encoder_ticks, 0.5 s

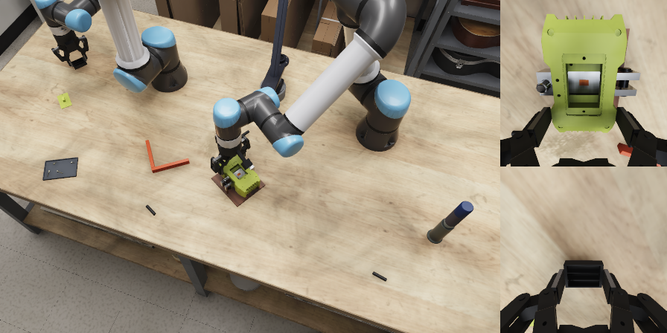R joints -101 -2 140 139 90 -155, 128 -787 53, 0 0 -100, -81 59 0, 51. L joints 39 18 112 130 90 -81, 391 -19 73, 0 0 -100, 87 -49 0, 85. Camera 1012 281 1221, -47 -18 -86, -34 94 -1
903,2030,3644,3625,3071,287,51,2489,2257,3319,3526,3070,1130,85

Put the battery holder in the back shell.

967,1835,3692,3482,3067,221,41,2446,2189,3322,3461,3066,1205,62
